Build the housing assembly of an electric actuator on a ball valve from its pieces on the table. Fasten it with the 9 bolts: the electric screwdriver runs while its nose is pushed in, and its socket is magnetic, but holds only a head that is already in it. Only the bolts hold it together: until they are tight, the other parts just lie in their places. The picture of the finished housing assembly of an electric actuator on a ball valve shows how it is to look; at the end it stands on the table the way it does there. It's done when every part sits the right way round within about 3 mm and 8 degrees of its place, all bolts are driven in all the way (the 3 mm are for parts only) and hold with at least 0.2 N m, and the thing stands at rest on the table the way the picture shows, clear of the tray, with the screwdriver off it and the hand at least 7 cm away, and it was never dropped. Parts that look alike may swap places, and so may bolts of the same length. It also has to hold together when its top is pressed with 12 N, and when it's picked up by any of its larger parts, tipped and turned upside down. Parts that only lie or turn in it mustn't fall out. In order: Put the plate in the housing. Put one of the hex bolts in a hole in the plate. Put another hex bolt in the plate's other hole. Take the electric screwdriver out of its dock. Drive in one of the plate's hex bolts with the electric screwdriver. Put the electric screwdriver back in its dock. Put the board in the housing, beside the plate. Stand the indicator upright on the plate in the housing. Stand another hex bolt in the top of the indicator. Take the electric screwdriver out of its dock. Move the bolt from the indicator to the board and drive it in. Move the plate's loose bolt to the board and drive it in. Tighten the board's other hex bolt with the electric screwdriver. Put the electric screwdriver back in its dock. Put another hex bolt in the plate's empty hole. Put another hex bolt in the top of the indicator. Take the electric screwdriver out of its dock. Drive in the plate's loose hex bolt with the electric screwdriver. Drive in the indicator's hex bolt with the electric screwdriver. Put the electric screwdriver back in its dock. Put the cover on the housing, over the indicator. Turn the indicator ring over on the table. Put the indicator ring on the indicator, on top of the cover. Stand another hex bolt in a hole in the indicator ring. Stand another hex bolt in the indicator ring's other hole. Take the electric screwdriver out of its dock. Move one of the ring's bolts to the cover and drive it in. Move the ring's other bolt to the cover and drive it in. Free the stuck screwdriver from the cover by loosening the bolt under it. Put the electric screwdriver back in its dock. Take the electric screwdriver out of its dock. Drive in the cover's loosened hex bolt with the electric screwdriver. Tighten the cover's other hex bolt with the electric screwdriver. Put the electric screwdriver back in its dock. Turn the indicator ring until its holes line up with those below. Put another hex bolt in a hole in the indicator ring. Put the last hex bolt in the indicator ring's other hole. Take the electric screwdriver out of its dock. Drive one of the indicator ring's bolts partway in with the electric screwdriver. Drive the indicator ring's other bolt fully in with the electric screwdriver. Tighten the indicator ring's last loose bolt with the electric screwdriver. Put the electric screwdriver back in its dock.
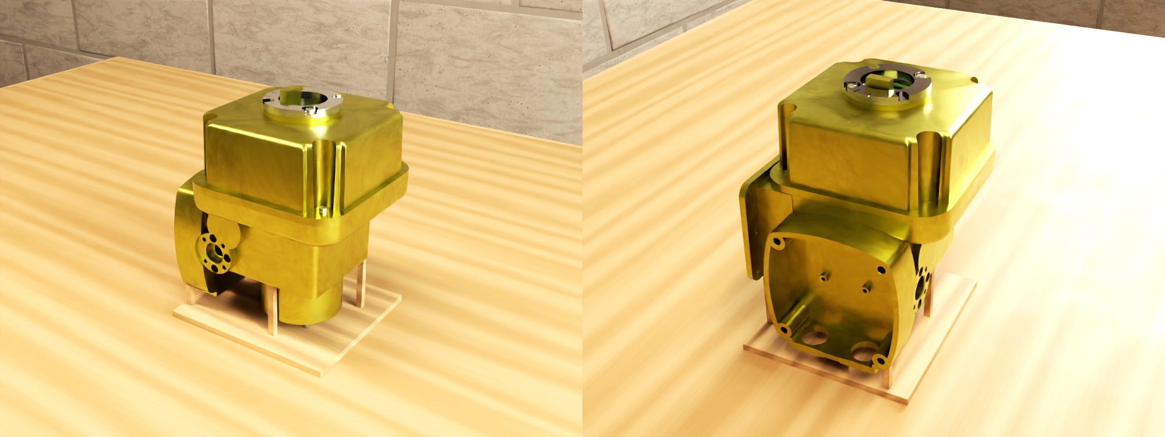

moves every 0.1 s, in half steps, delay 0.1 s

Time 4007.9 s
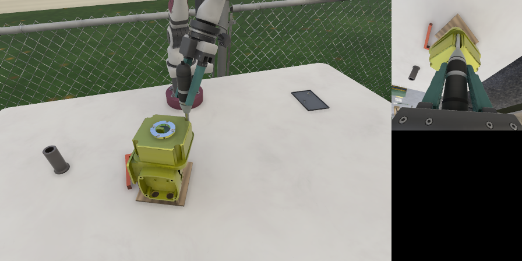C541 R490576367467591475558499419036

R500494500
R500494500
hold
R500494500
R500494500
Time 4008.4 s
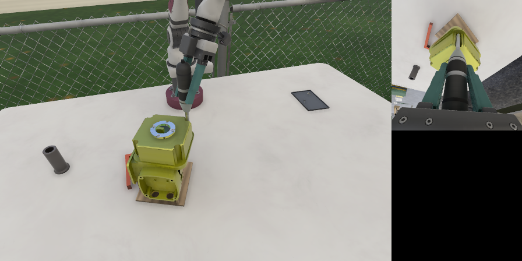C541 R490575367467591475558499419036

R500492500
R500490500
R500490500
R500490500
R500490500
